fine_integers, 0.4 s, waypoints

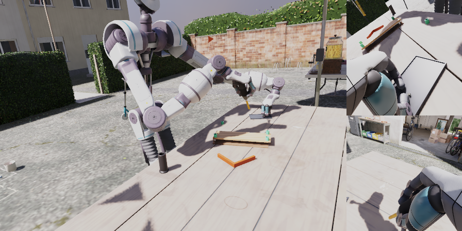R 556 180 1027, -3 40 -92, 98 19 5, 22, tips 22 37 153, 33 77 154, 8 81 153. L 564 561 763, -6 -5 -100, 7 100 -5, 3, tips 24 -41 134, 27 -75 135, 9 -54 92. Base. Camera 1056 -1065 1352, -61 73 -31, 78 61 -11
55582,18027,102652,-17881,-21829,-4248,2167,2238,3723,15295,3325,7733,15382,824,8127,15275,56425,56113,76299,-1106,-30789,736,280,2432,-4136,13408,2677,-7492,13481,868,-5421,9249,0,0,0

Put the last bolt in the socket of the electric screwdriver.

55593,18015,102779,-17890,-21842,-4238,698,2268,6227,14495,3191,6930,15155,770,6246,14385,56348,55454,76230,-1108,-30785,776,301,2408,-4158,13411,2673,-7491,13474,866,-5404,9220,10,-17,-1
